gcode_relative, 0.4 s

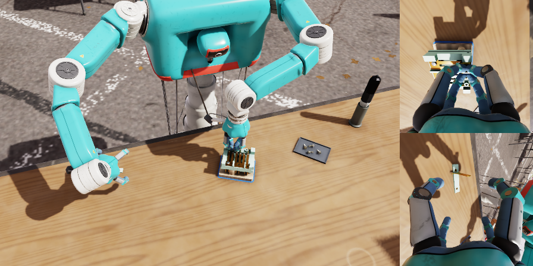R 414 -420 82, -68 22 -70, -25 83 50, 102, tips 0 -58 124, 57 0 123, 0 57 123, -57 0 123. L 443 -32 77, -1 0 -100, -95 -31 1, 5, tips 0 9 123, 9 0 124, 0 -9 123, -9 0 123. Base. Camera 1122 -371 922, -66 21 -72, 30 95 1

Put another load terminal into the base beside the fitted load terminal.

T1 G91 G1 X-0.8 Y0.7 Z-0.5 A0.3 B-0.6 C-0.5 S75.3
T1 M100 (thumb) 0.0 7.7 0.1
T1 M100 (index) -13.1 0.0 -0.1
T1 M100 (middle) 0.0 -13.6 -0.1
T1 M100 (ring) 12.7 0.0 -0.3
T2 G91 G1 X-0.1 Y0.6 Z7.6 A0.0 B0.0 C0.0 S17.5
T2 M100 (thumb) 0.0 4.8 1.0
T2 M100 (index) 5.5 0.0 0.1
T2 M100 (middle) 0.0 -4.7 1.3
T2 M100 (ring) -4.6 0.0 0.9
